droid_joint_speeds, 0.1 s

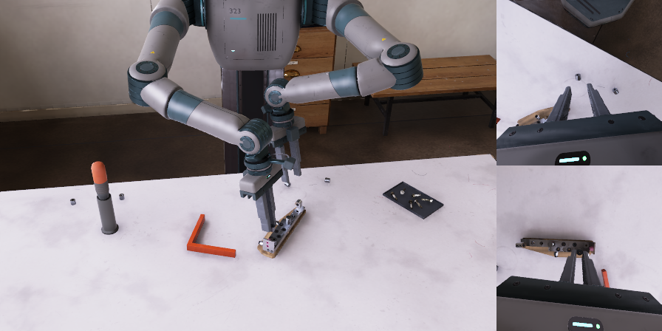R joints 83 10 -95 71 -96 72 5, 715 28 71, 10 14 -98, 83 -56 0, 15. L joints 88 23 -112 127 -113 85 -33, 468 106 51, 18 16 -97, -64 77 1, 40. Torso joints 678. Base. Camera 1829 -33 1032, -82 1 -57, 1 100 -1

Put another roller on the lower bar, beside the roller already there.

[-0.04, 0.00, -0.02, -0.02, -0.02, -0.04, -0.02, 0.90, 0.00, 0.00, 0.00, 0.00, 0.00, 0.00, 0.00, 0.69, 0.000, 0.000, 0.000, 0.00]
